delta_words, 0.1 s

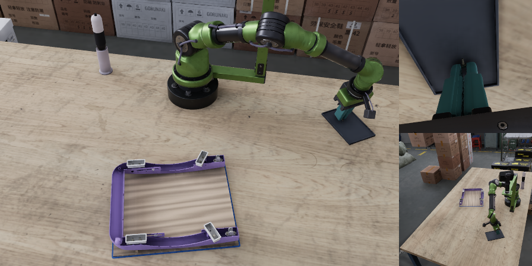R 447 939 1009, -9 97 24, -92 1 -39, 6. Camera 961, 0 71 70, 100 0 0

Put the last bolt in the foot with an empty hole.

R left 5 up 9 away 9 ccw 1 close 2
